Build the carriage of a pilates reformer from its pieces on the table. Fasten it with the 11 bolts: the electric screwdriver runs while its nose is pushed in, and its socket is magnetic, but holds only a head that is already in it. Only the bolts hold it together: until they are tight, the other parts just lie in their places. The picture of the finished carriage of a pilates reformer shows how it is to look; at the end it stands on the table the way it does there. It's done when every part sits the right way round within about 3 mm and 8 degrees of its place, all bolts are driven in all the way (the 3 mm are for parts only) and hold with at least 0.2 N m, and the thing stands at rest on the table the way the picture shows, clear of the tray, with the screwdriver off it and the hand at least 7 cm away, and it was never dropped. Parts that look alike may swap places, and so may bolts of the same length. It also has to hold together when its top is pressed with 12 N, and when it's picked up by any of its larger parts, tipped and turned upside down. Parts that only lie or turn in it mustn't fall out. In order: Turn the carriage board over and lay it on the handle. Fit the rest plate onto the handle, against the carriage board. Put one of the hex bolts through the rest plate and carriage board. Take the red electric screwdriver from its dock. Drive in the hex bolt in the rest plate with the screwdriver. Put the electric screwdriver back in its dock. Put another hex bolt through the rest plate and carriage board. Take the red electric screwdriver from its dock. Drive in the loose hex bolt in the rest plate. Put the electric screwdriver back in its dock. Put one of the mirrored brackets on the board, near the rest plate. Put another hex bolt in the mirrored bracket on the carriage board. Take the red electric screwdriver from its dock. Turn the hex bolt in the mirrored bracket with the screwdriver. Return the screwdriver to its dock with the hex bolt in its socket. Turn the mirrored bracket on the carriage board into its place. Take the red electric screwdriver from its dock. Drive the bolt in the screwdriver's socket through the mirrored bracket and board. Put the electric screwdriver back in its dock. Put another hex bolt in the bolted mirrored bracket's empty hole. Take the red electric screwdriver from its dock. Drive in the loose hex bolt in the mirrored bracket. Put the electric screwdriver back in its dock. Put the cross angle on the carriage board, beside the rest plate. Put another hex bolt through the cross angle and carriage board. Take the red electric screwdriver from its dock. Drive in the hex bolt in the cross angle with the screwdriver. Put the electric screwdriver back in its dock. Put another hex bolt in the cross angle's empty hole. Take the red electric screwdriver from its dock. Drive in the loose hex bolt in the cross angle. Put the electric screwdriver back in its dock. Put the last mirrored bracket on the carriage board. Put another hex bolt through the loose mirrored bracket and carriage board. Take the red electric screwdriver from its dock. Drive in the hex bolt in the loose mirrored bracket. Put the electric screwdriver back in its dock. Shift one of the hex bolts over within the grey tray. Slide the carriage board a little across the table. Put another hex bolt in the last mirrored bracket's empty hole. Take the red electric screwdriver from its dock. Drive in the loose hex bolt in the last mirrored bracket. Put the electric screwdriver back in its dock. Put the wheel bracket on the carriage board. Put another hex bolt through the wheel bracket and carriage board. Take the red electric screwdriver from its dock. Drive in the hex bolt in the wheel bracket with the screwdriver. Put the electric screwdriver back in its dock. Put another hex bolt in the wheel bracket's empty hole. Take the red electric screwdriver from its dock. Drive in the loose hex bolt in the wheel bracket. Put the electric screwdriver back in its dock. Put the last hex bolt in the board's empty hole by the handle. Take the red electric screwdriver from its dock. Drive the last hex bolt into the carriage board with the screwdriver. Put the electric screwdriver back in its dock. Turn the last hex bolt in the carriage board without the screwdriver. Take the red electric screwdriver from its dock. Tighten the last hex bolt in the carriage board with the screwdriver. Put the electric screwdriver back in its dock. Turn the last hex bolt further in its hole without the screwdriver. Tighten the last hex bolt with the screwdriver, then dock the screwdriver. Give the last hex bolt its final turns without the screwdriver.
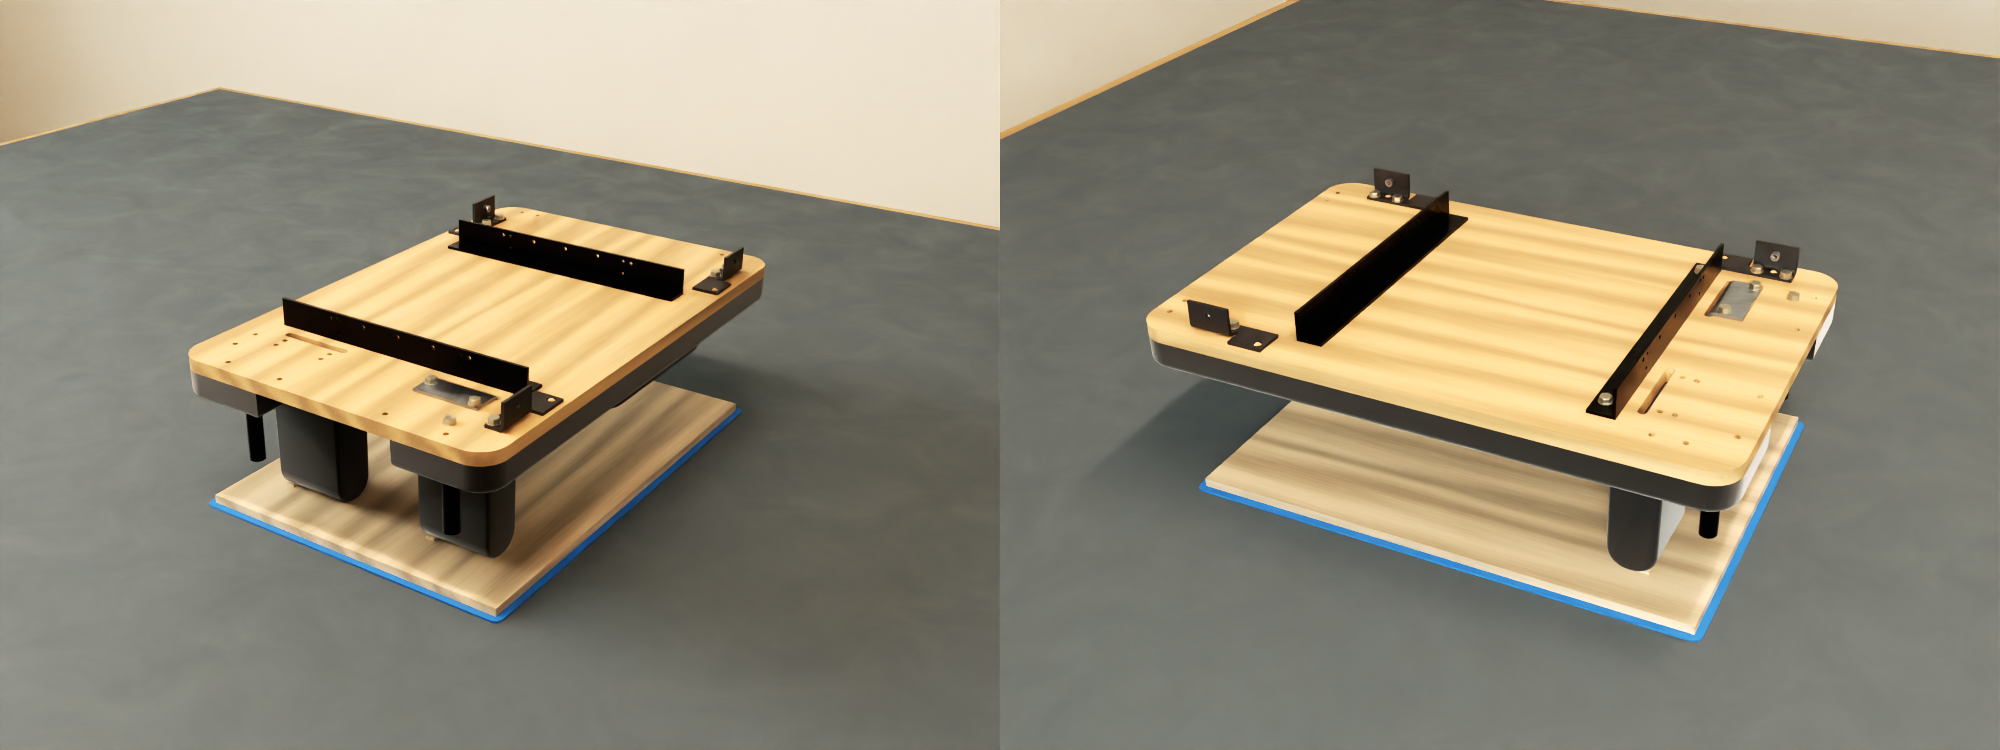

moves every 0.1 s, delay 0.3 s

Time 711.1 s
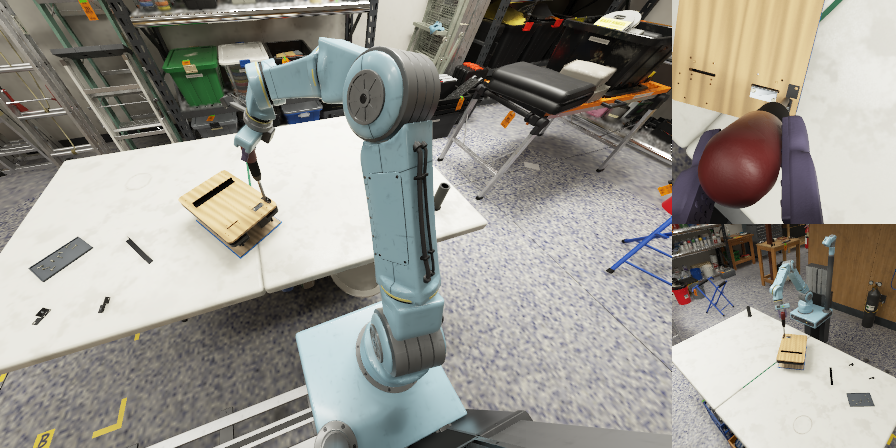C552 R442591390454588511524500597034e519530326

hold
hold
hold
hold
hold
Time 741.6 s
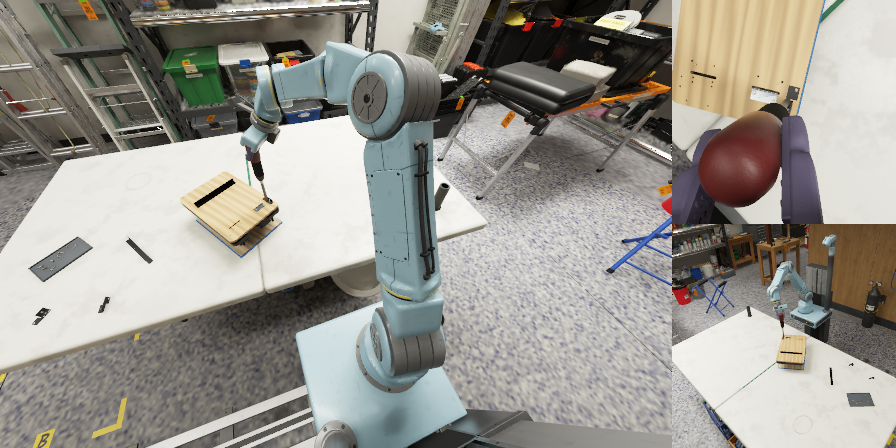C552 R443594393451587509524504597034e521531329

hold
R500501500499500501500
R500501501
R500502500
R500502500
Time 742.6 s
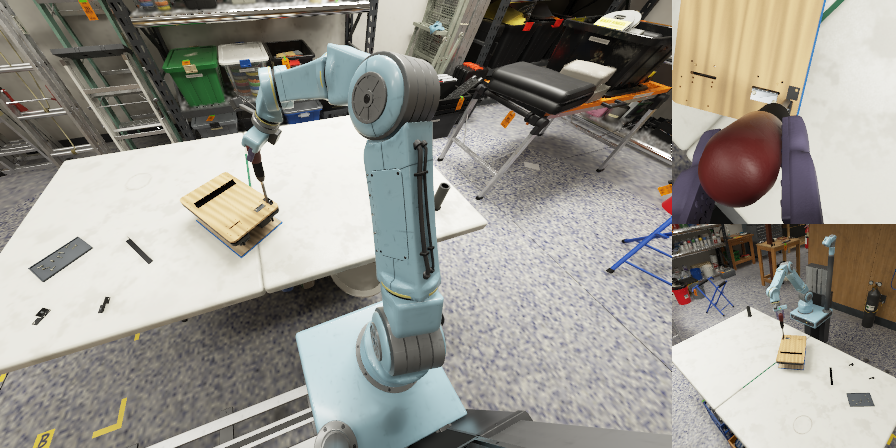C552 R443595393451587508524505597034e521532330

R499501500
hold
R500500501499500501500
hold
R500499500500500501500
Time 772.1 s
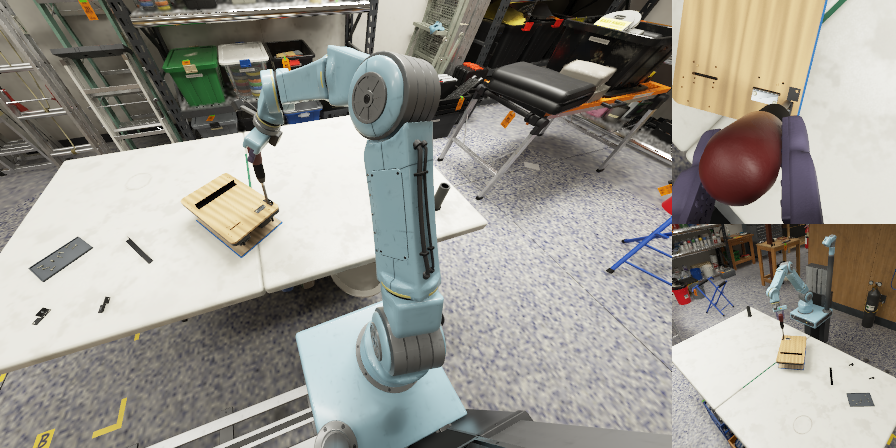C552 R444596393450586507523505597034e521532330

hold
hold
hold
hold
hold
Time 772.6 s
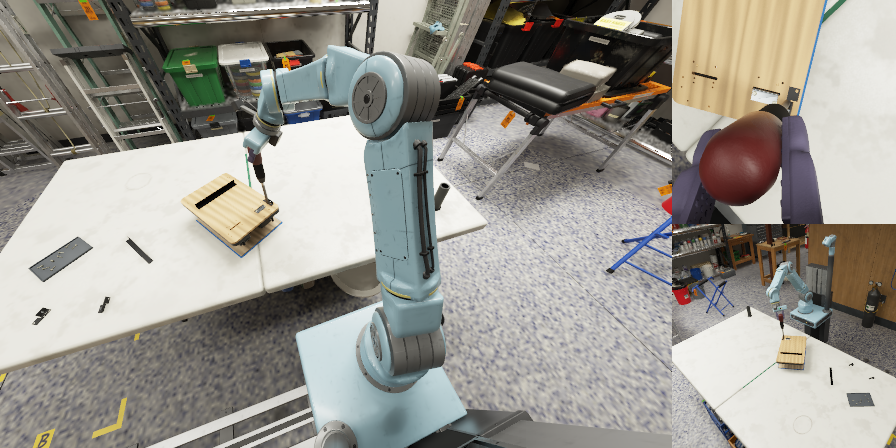C552 R444596394450586507523505597034e521532330

hold
hold
hold
hold
hold
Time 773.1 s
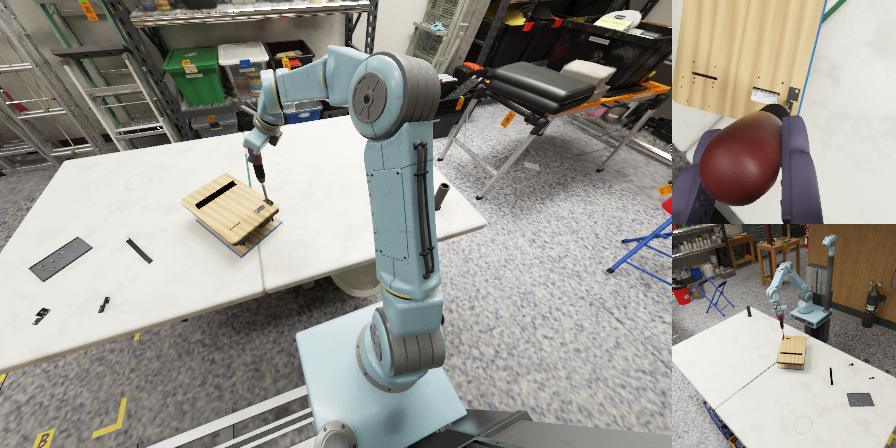C552 R444596394449586507523505597034e521532330

hold
hold
hold
hold
hold
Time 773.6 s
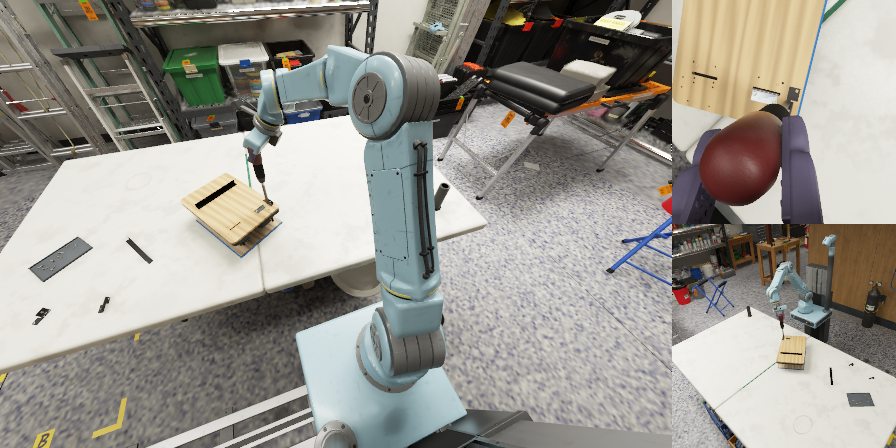C552 R444596394450586507523505597034e521532330

hold
hold
hold
hold
hold
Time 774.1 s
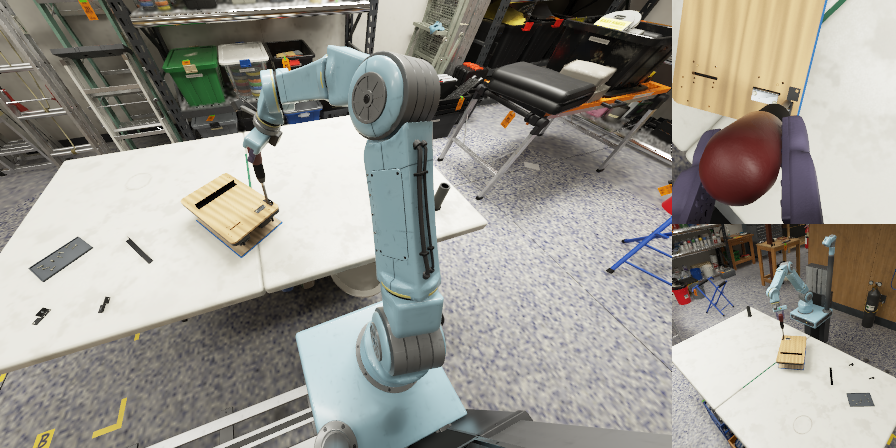C552 R444596394450586507523505597034e521532330

hold
hold
hold
hold
hold
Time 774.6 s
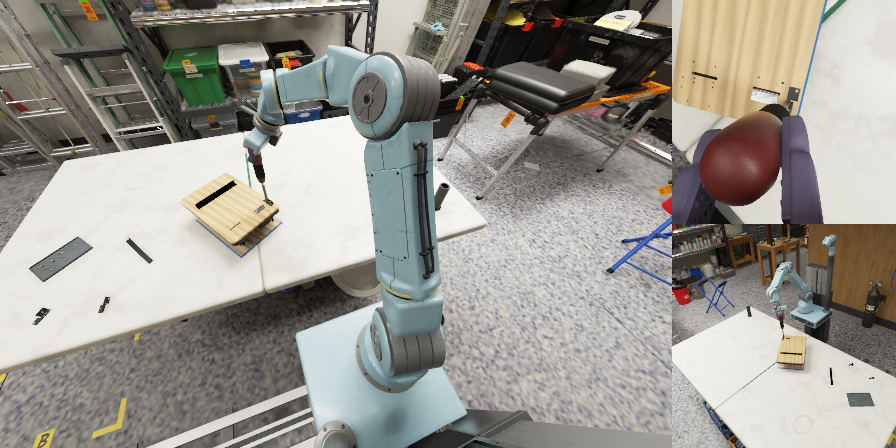C552 R444596393450586507523505597034e521532330

hold
hold
hold
hold
hold
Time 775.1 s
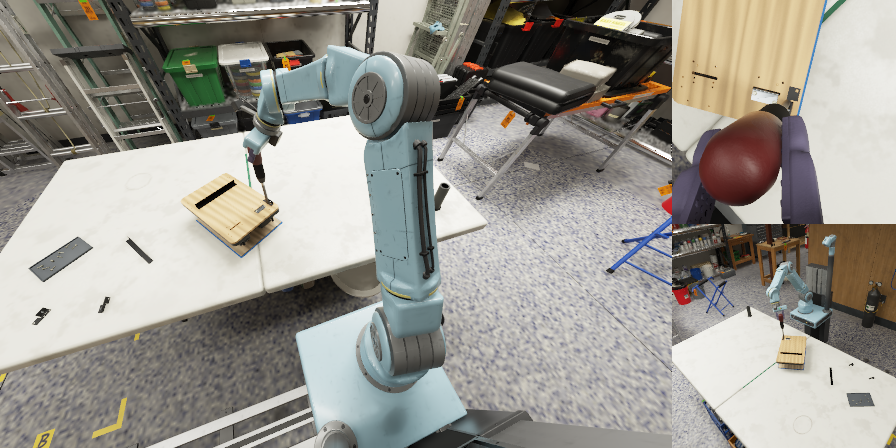C552 R444596393450586507523505597034e521532330

hold
hold
hold
hold
hold
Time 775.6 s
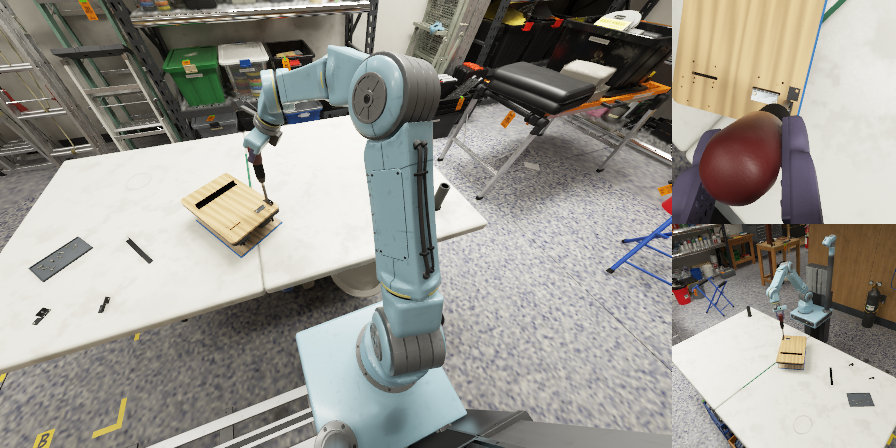C552 R444596394450586507523505597034e521532330

hold
hold
hold
hold
hold
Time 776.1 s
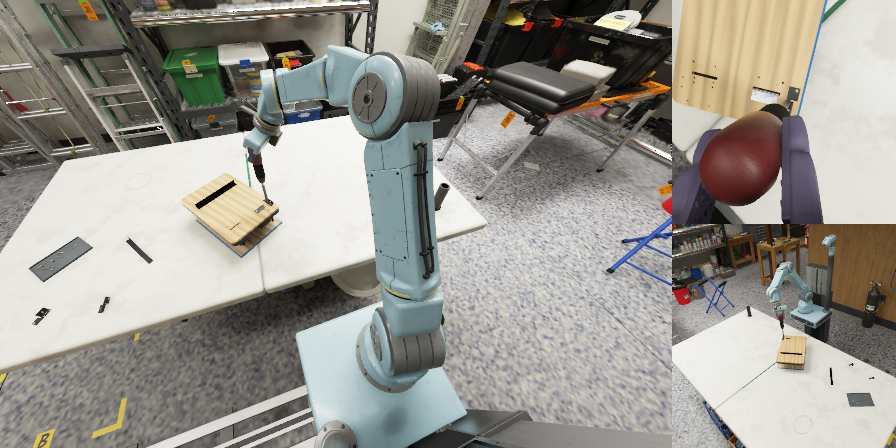C552 R444596394450586507523505597034e521532330

hold
hold
hold
hold
hold
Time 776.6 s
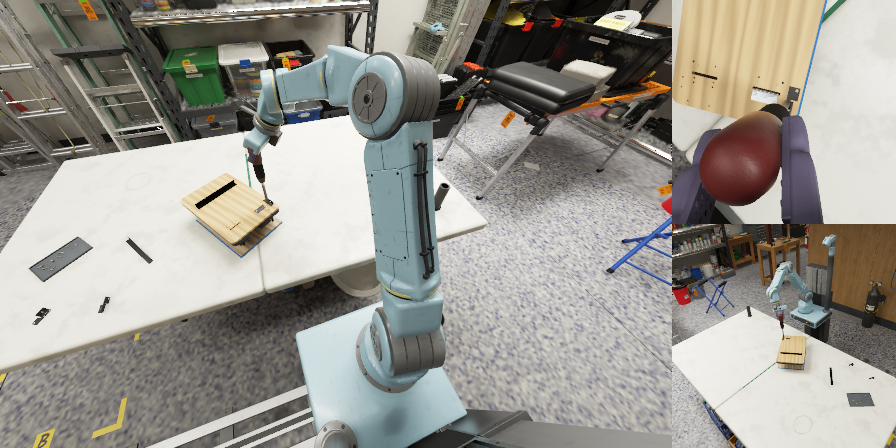C552 R444596393450586507523505597034e521532330

hold
hold
hold
hold
hold
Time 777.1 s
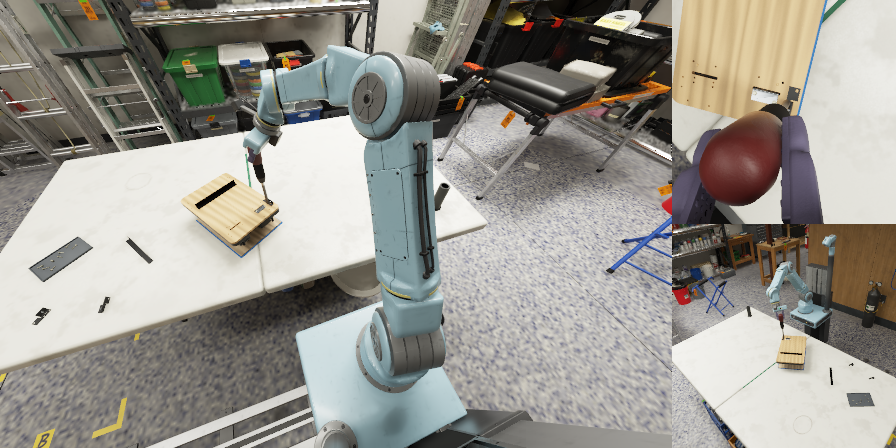C552 R444596393450586507523505597034e521532330

hold
hold
hold
hold
hold
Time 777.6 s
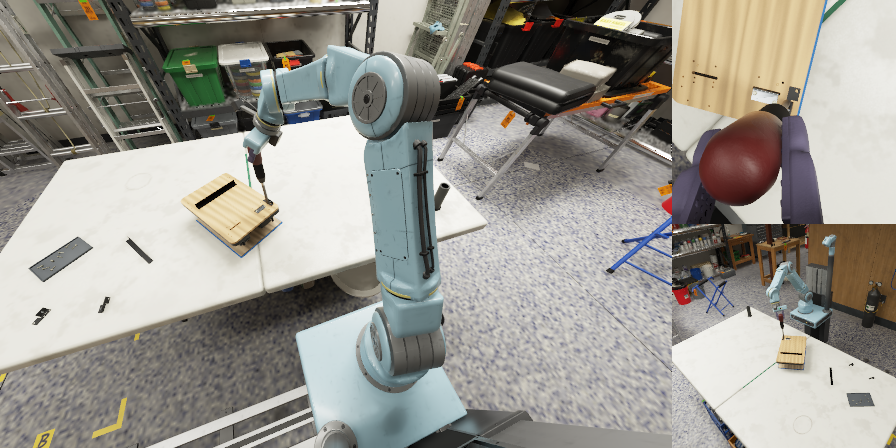C552 R444596394450586507523505597034e521532330

hold
hold
hold
hold
hold
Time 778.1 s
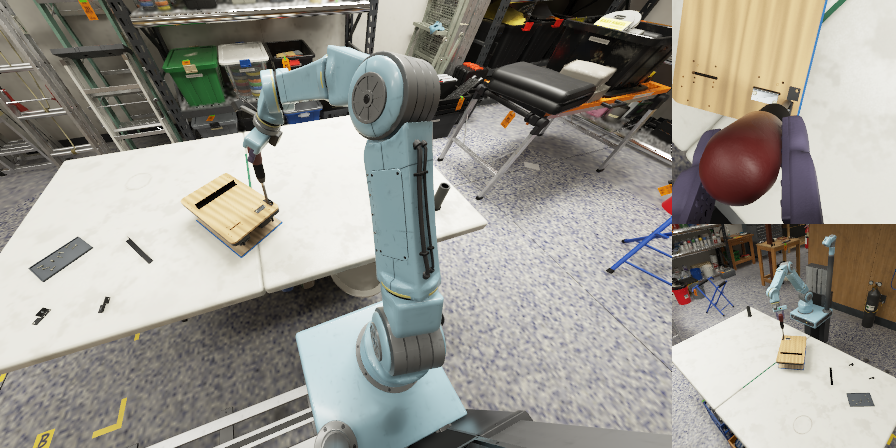C552 R444596393450586507523505597034e521532330

hold
hold
hold
hold
hold
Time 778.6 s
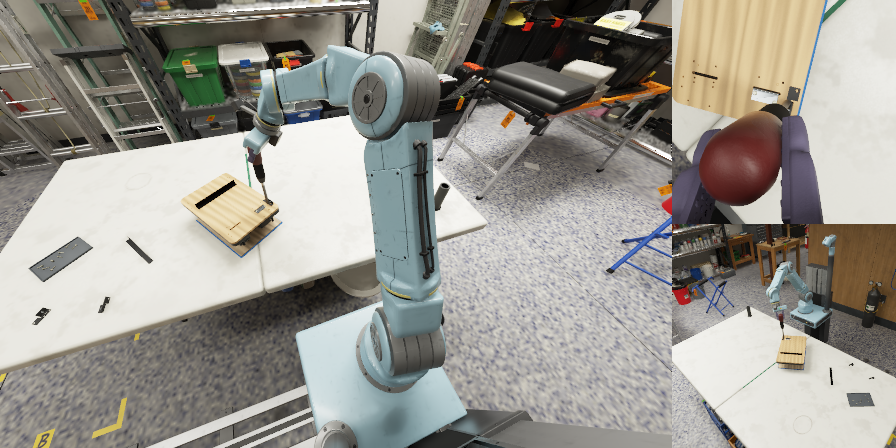C552 R444596393450586507523506597034e521532330

hold
hold
hold
hold
hold
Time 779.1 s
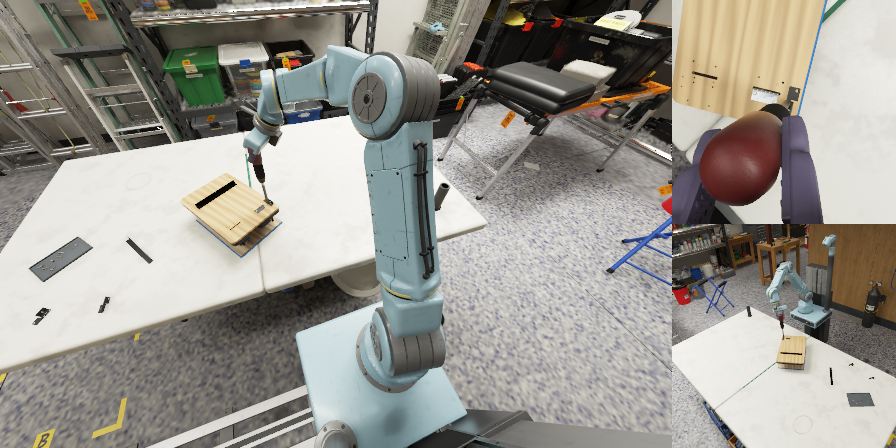C552 R444596393450586507523505597034e521532330

hold
hold
hold
hold
hold
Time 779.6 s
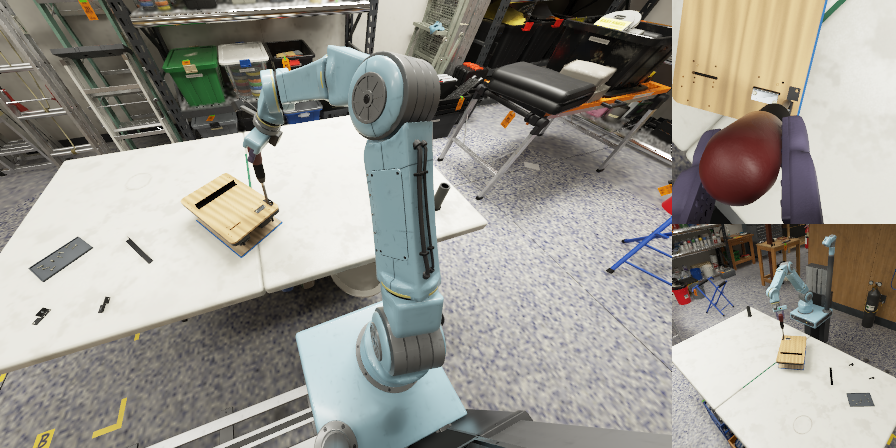C552 R444596393450586507523505597034e521532330

hold
hold
hold
R500500500499500500514
R500500499499500500512
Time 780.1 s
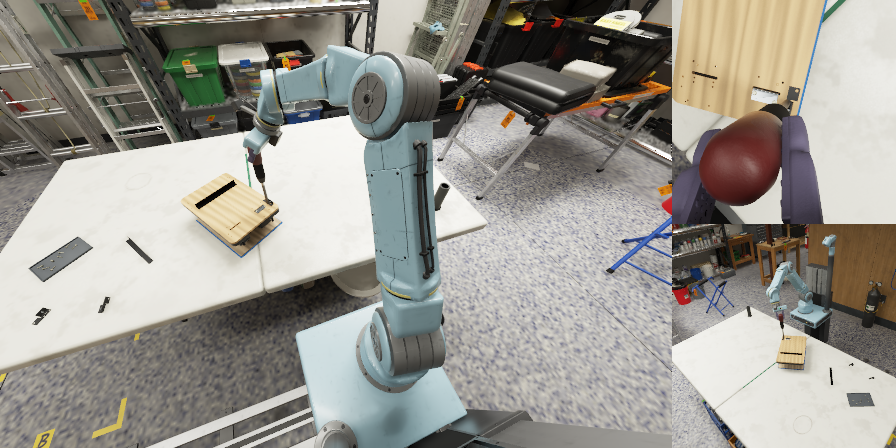C552 R444596393450586507523505597034e521532330

R500500499
hold
hold
R500500501
R500500502
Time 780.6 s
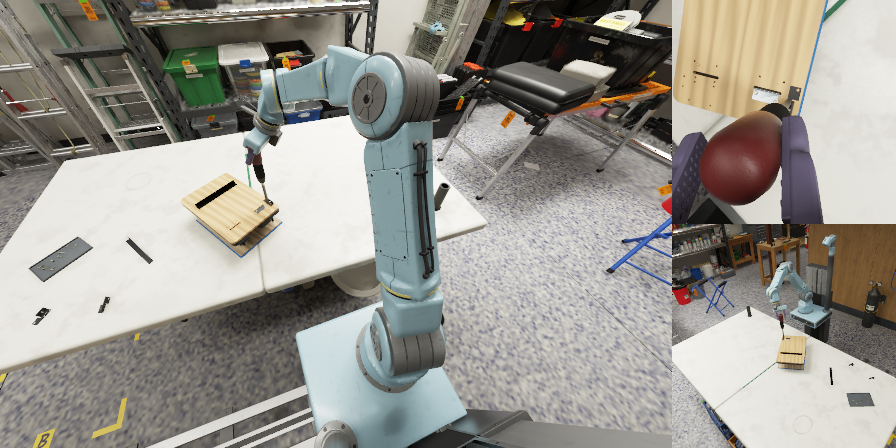C552 R444596394450586507523506597047e521532331

R500499502
R501498502
hold
hold
hold
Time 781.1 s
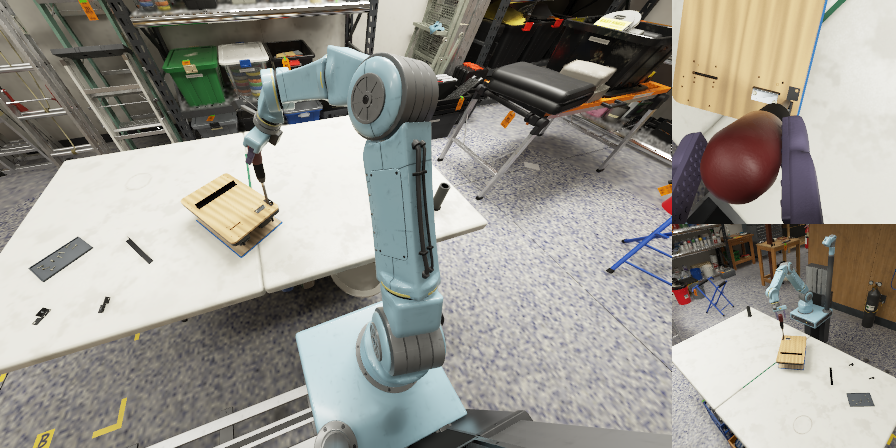C552 R444595394450586506523506597046e521533331

hold
hold
hold
hold
hold
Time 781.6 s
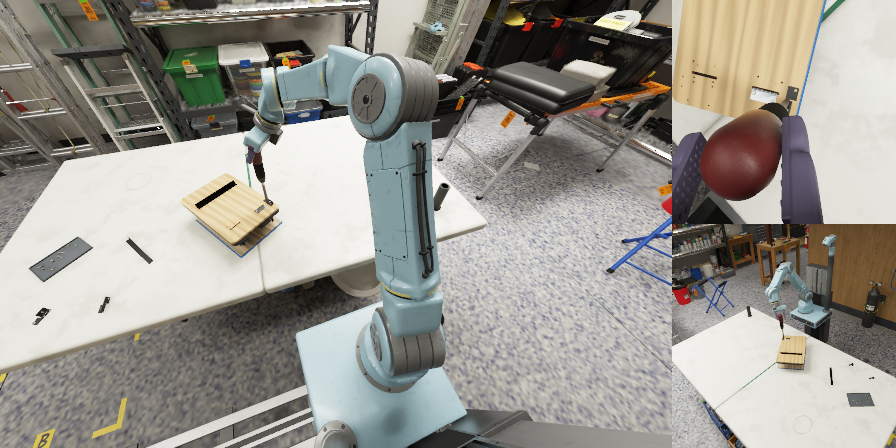C552 R444595394450586506523506597046e521533331

hold
hold
hold
hold
hold
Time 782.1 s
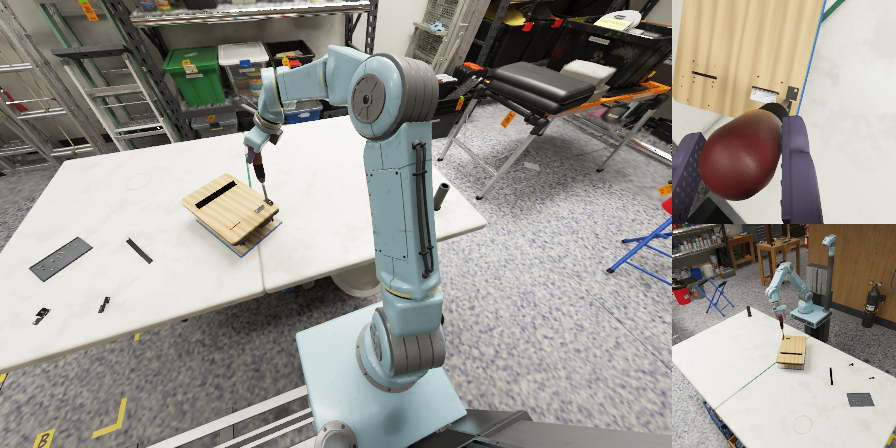C552 R444595394450586506523506597046e521533331

hold
hold
hold
hold
hold
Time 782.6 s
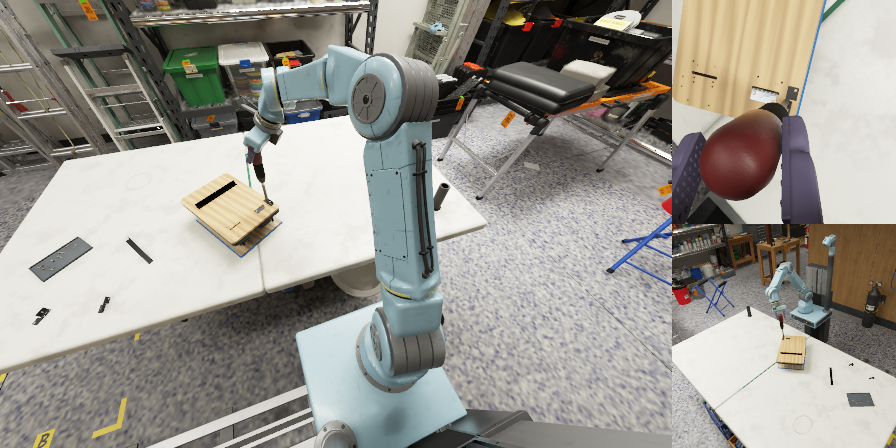C552 R444595394450586506523506597046e521533331

hold
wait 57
R500498500
R500492502
R500485502e502499500
R500479501
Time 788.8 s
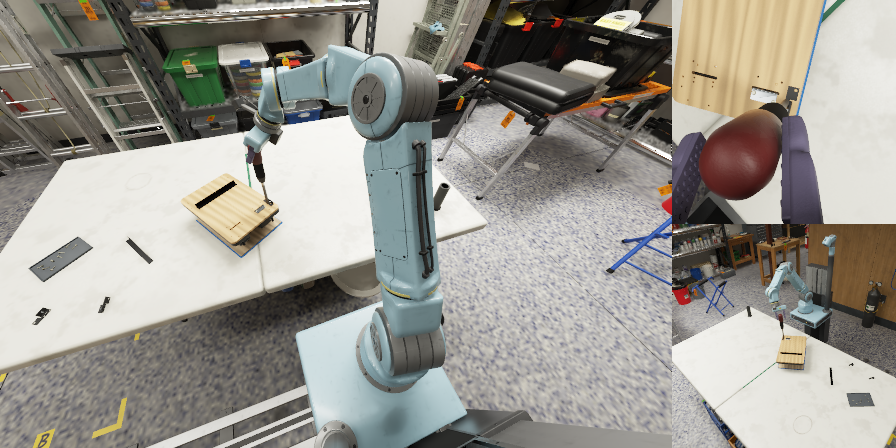C552 R444595394450586506523506597046e521533331

R501474500
R501471500
R501472501
R500477501
R499482500502498499500
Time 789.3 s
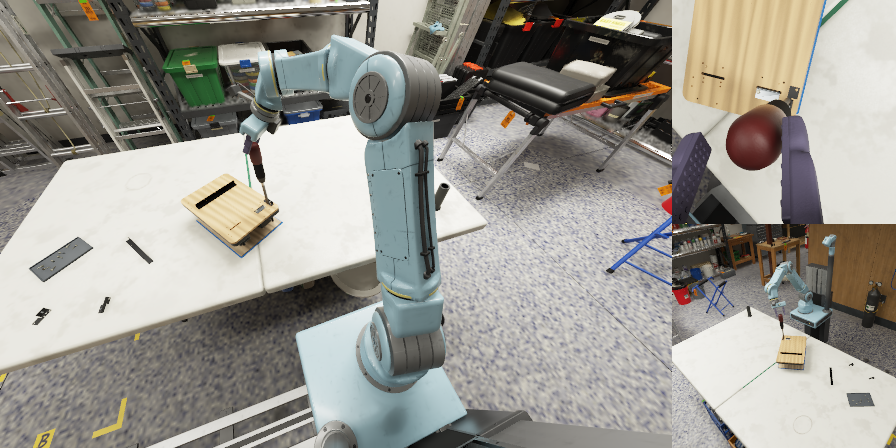C552 R444586395450586506523506597046e522532330

R500486498508491499500
R502488495513485499500
R503494494517480498500
R502498493520475496500
R501500492521474495500e511494491
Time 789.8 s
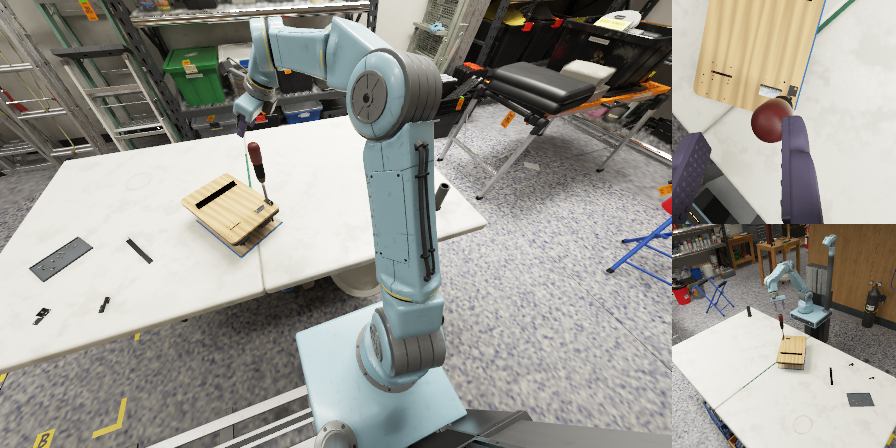C552 R444574395450586508517501599046e521530327

R501500491522474495500
R502500492522474495500
R501499491521474494500
R502500491521474493500
R502500491522474492500
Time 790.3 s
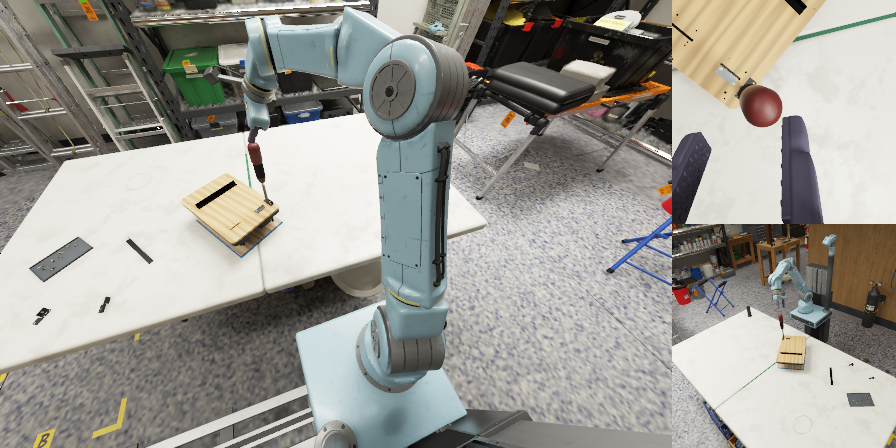C552 R445573390450585518472465589046e526526322

R503500492521475492500
R503499493521474491500
R503499493521474491500
R502499492522475490500
R502498491522476489500e508496490
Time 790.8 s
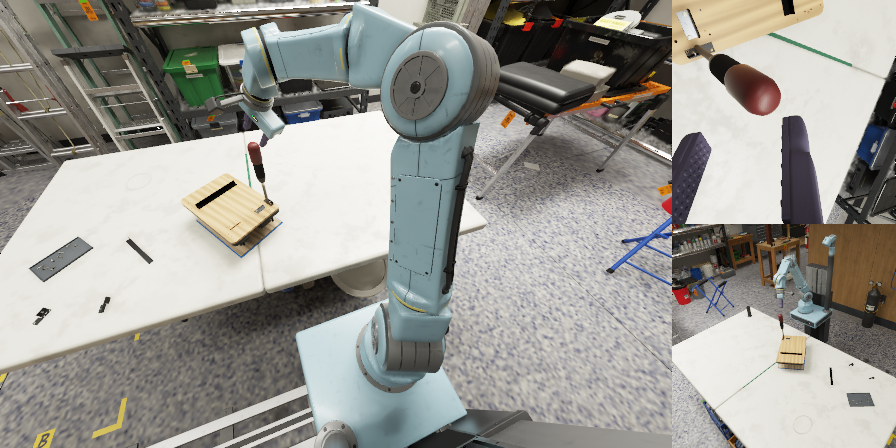C552 R446573386451582528431443545046e530523315

R502499491521476489500
R503502492521476488500
R502507491521476487500
R502516492521476487500
R503526494520478487500
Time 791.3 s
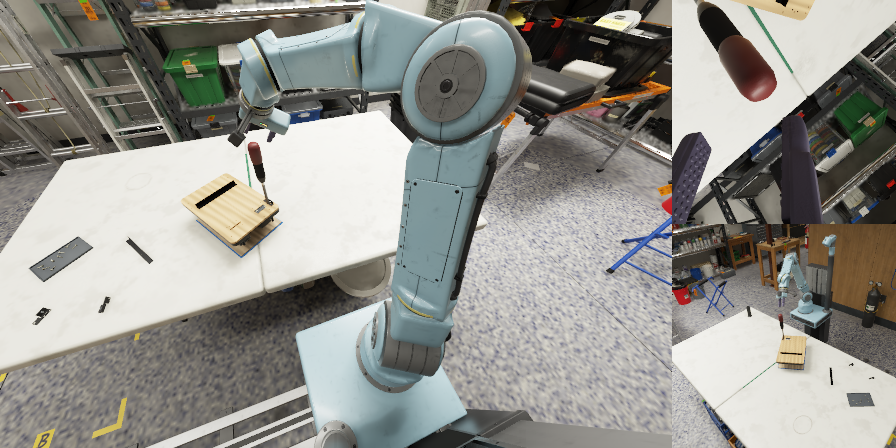C552 R448572381451579538413453484046e534520310

R503538493517481488500
R503546494513486491500
R503545496508492495500
R502540497504496497500
R502534498
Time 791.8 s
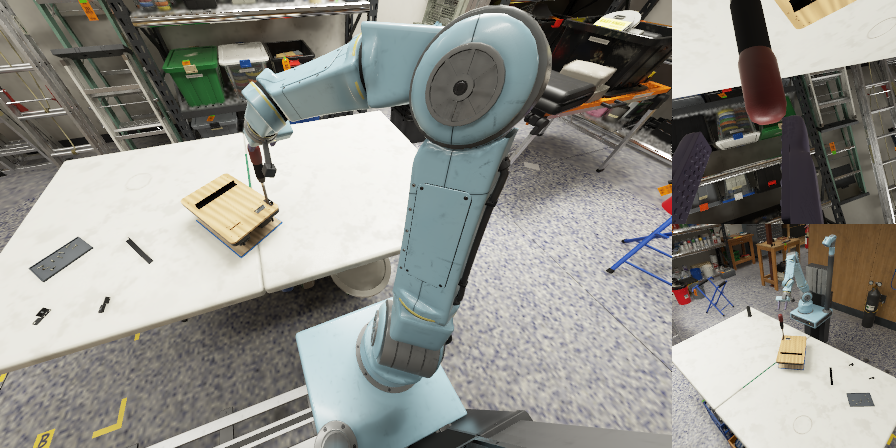C552 R449584377452575546424490436046e534519307

R501525500500499500500
R500518500500500500500
R500517500
R499516499
R501516500
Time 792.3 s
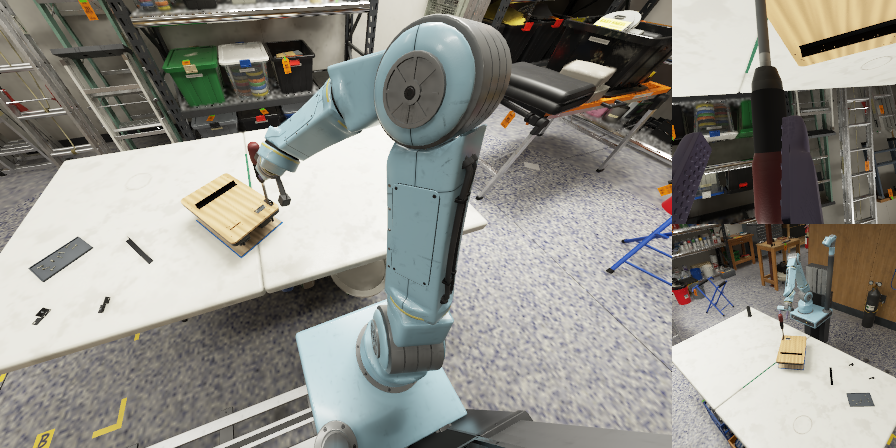C552 R450604376452573547430500429046e526520309

R500517499
R499518499
R499520499
R500520500
R500520499
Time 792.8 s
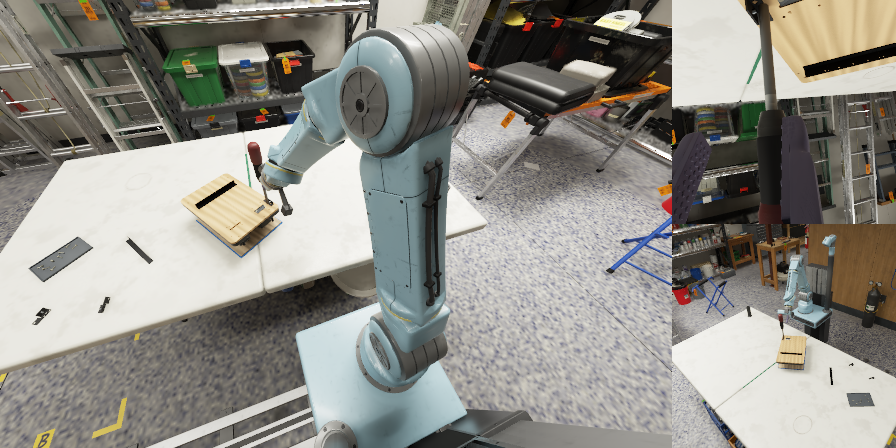C552 R450613376452574548429500429046e515521307

R499523500
R498530502
R497535504
R495528506
R493518508
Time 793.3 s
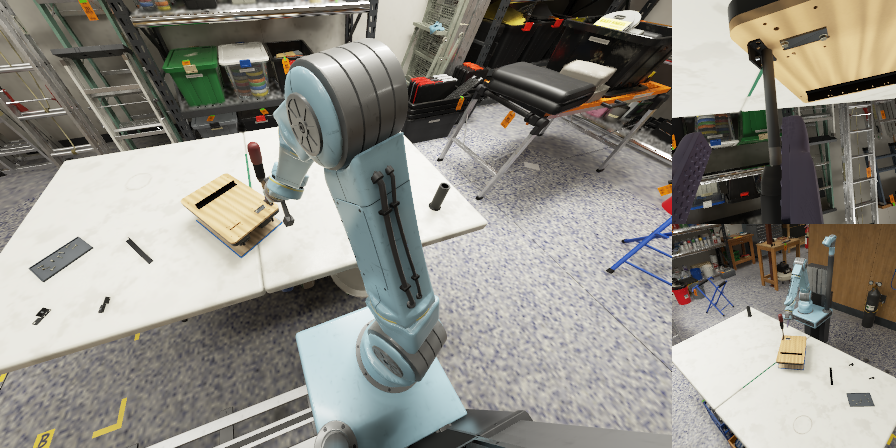C552 R450625376452574548429499429046e502525307

R494510507
R496506505
R497503503
hold
hold
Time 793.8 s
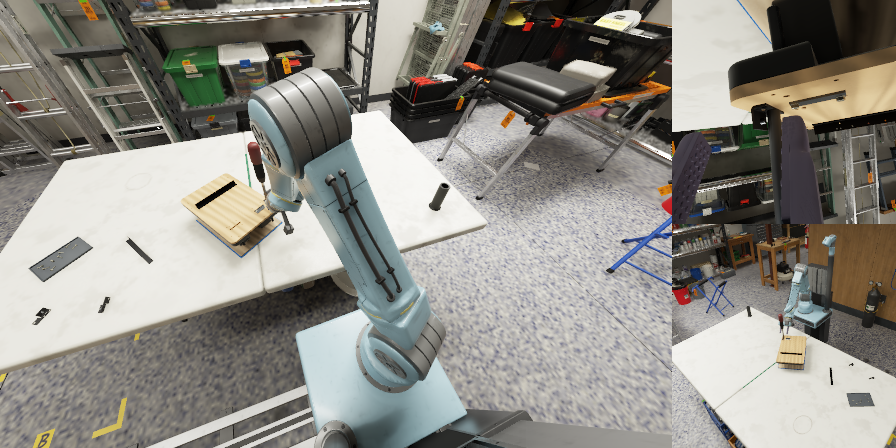C552 R447638379452574548429500429046e491533314

R500500500
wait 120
R501499499
R504495495
R507489492
R508480491
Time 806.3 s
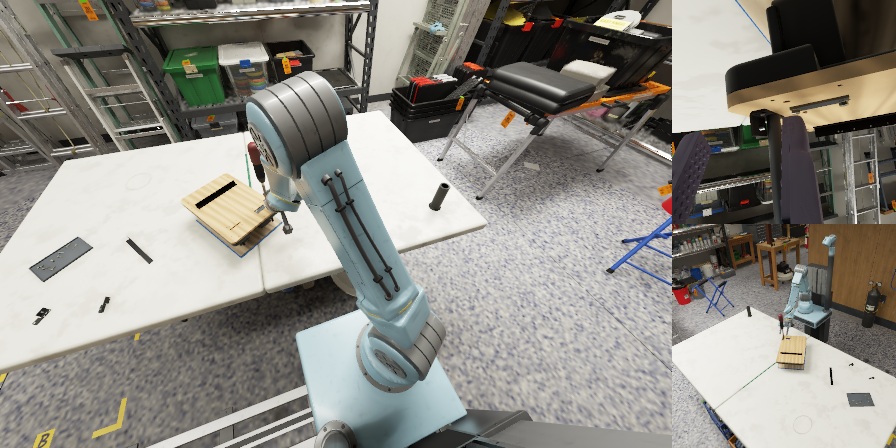C552 R446639380452574548429500429046e490534315

R508472493
R505463497
R502460500
R500466501
R499475501
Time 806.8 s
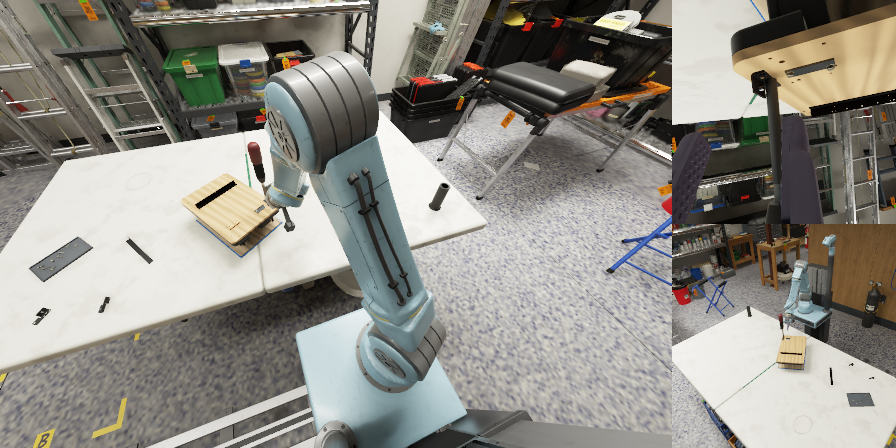C552 R450628376452574548429500430046e498528309

R499481501
R500481500
R500481500
R500480501
R500476501
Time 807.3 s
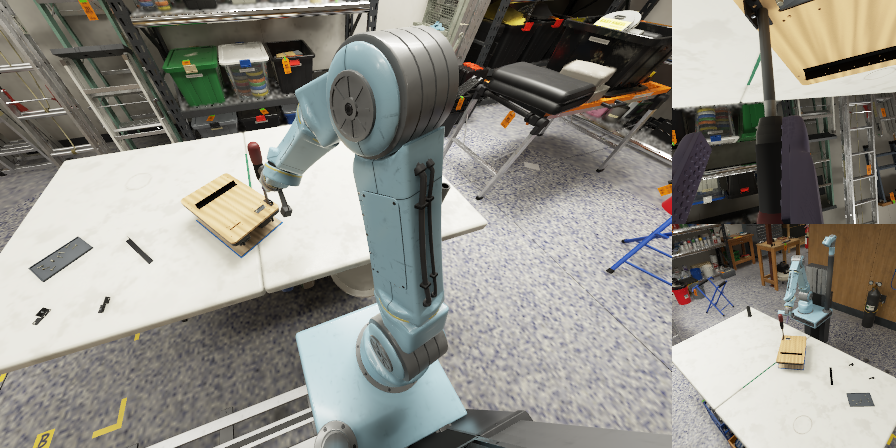C552 R450613376452574548429500430046e514522307

R500471500e521497497
R500470499499500501500
R498463500497503502500e513496490
R499454503494506504500
R497452504489511507500
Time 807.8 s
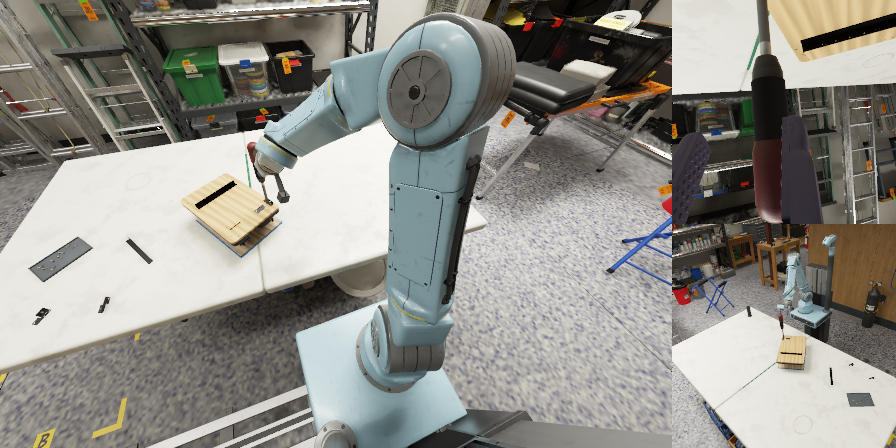C552 R450599376452574548429500430046e527520308

R498458508483517511500
R496469509480521513500
R497482508479523512500
R497492509478523512500
R497497509478524512500
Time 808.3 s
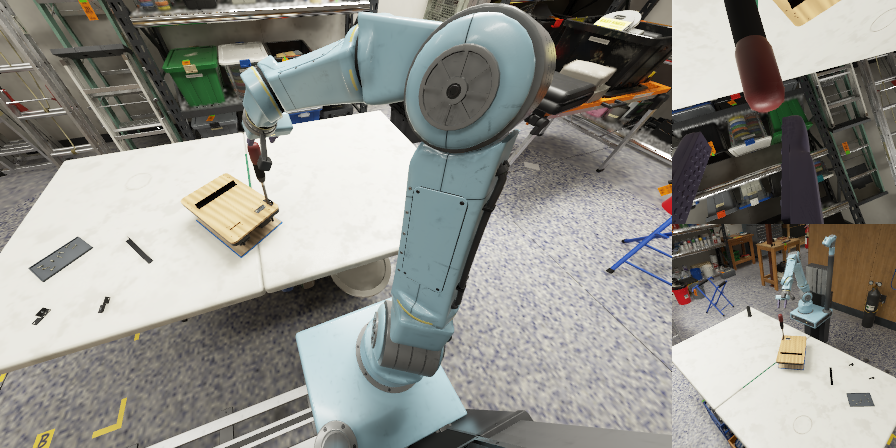C552 R449576379452576543417476449046e533518304

R498500509478524511500
R497500508478524510500
R498501509478525509500
R497501509479525508500
R497500509478525507500
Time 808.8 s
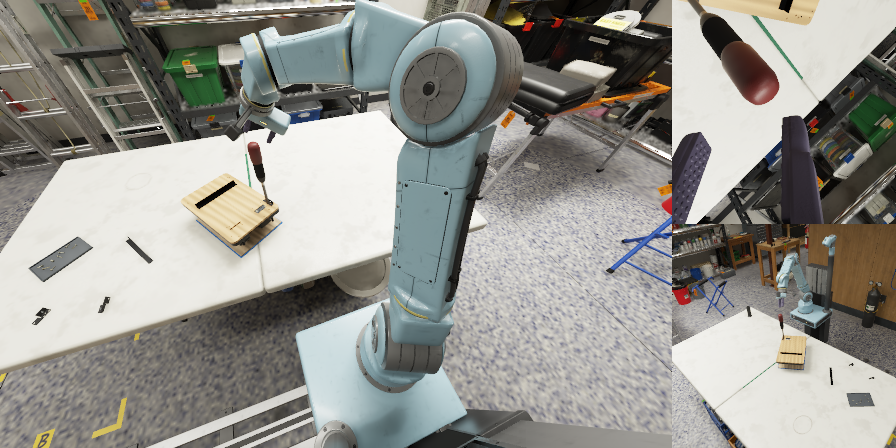C552 R448572383451581532415447505046e531520310

R498500510478525507500
R498501509478525506500
R498501508478525505500
R497501508478525505500
R498502509479526504500
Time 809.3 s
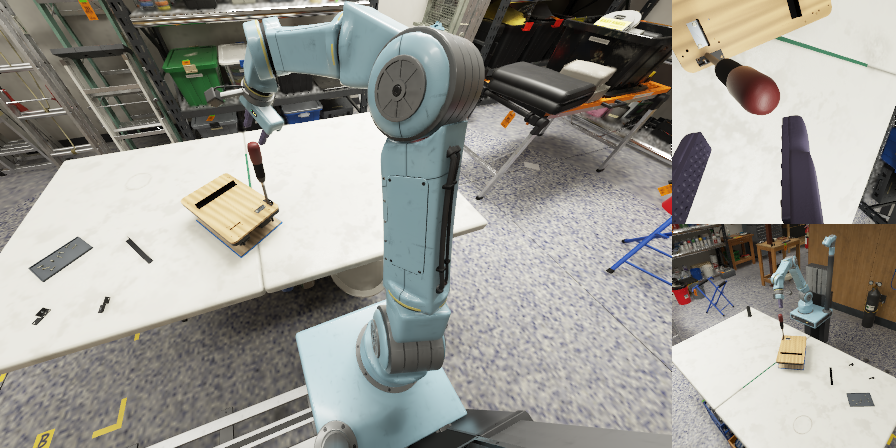C552 R446573388451585520441451564046e526524317

R498501509479526503500
R497501508479525502500e493510515
R498504507480523502500
R499508508483521501500
R499512505488514501500
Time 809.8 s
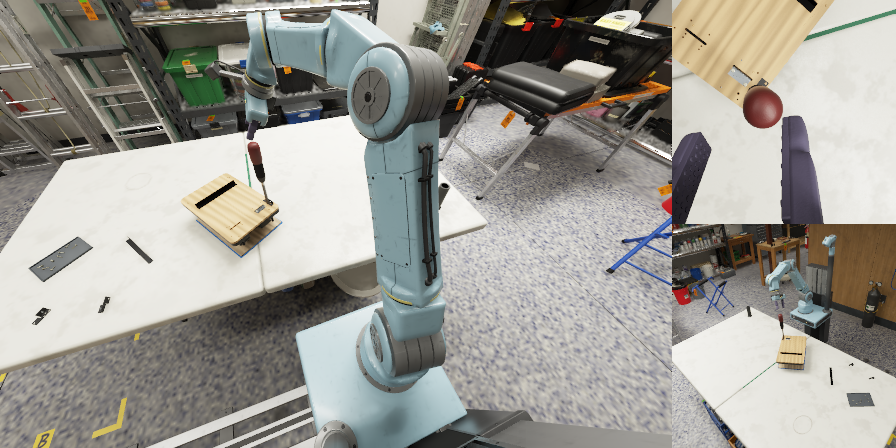C552 R445573393451587508484482597046e521528324

R498515503494507501500
R500514502
R499510500
R500507500500500500500
R500505500
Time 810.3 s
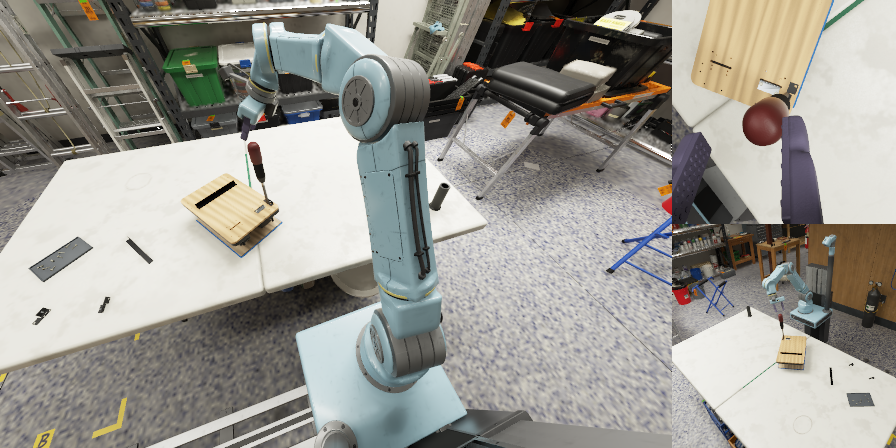C552 R444579396451587501512505599046e518533330

R500503500
hold
hold
hold
hold
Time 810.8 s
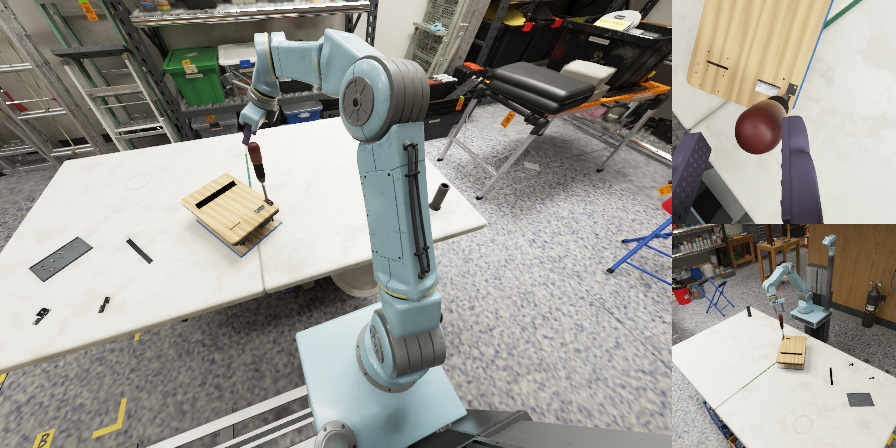C552 R444582396451587501512505599046e518533331

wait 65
R500503500
R499508499
R499512498
R499513497
R500512498
R500511500
R500511500
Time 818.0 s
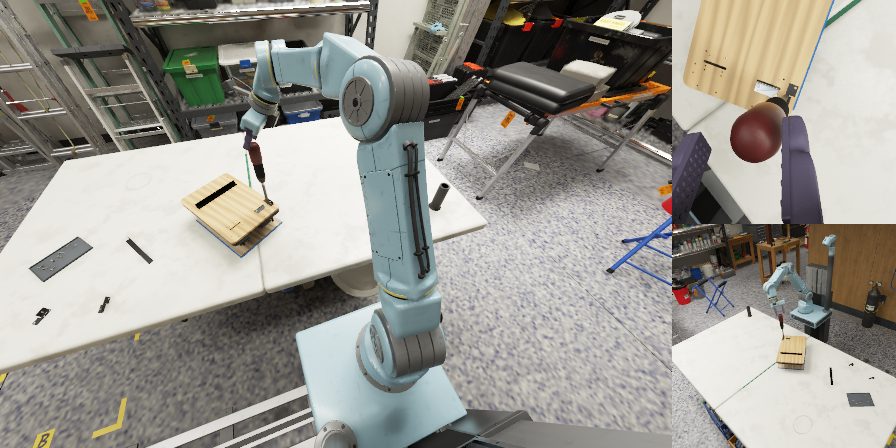C552 R444586395451587501512505599046e518533331

R500510499
R500509499
R500510500
R499510500
R499509500
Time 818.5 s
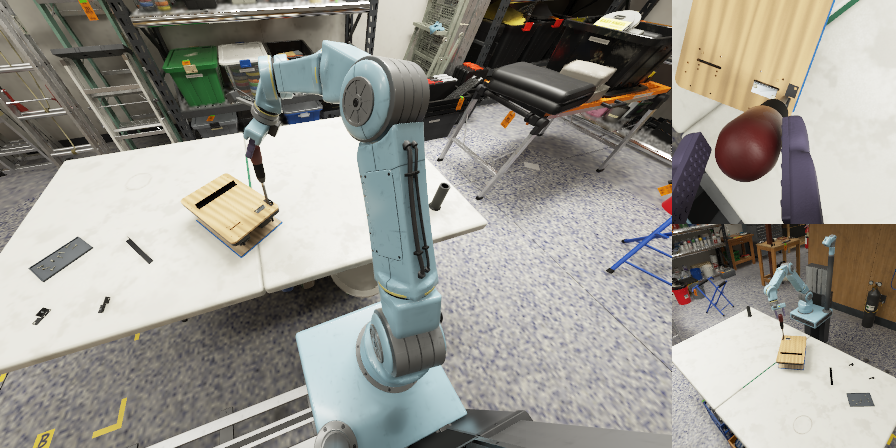C552 R444591395451587501512505599046e518533331

R499507499
R499504498
R499501497
R500499497
hold
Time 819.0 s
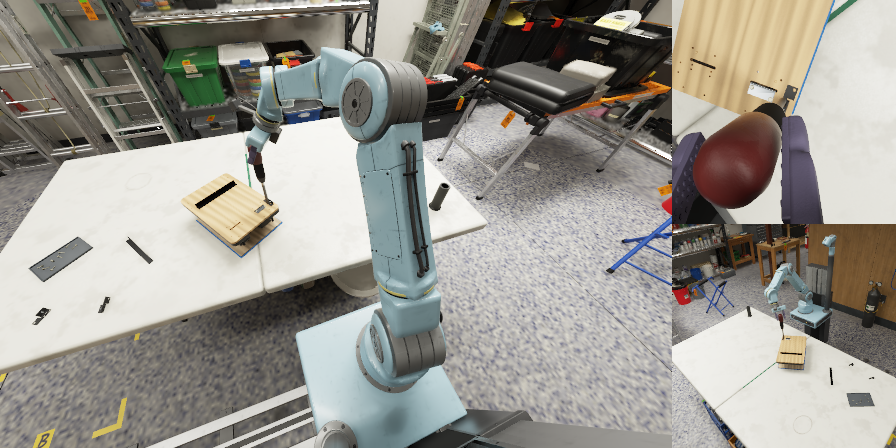C552 R443596395451587501512505599046e518534332

hold
R499500500500500500479
hold
hold
hold
